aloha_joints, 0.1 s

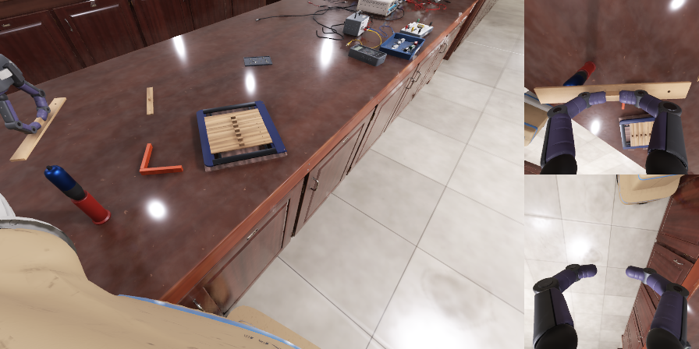R joints 136 38 -128 88 -83 34 51, 414 -366 298, 0 0 -100, 17 99 0, 39, tips 0 -28 130, 0 27 131. L joints 139 29 100 85 56 43 4, 227 665 258, 0 0 -100, 79 61 0, 13, tips 0 16 129, 0 -13 130. Torso joints 482. Base. Head 28 50. Camera 90 38 587, 56 30 -77, 47 -88 0
[2.419, 0.508, 1.748, 1.477, 0.975, 0.744, 0.075, 0.10, 0.000, 0.016, 0.129, 0.000, -0.013, 0.130, 2.374, 0.655, -2.236, 1.542, -1.457, 0.593, 0.887, 0.31, 0.000, -0.028, 0.130, 0.000, 0.027, 0.131, 0.482, 0.000, 0.000, 0.000, 0.489, 0.874]

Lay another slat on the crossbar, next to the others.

[2.420, 0.508, 1.745, 1.479, 0.976, 0.743, 0.072, 0.00, 0.000, 0.012, 0.128, 0.000, -0.006, 0.126, 2.376, 0.657, -2.235, 1.547, -1.458, 0.593, 0.888, 0.31, 0.000, -0.028, 0.130, 0.000, 0.027, 0.131, 0.482, 0.034, -0.008, -0.016, 0.489, 0.874]
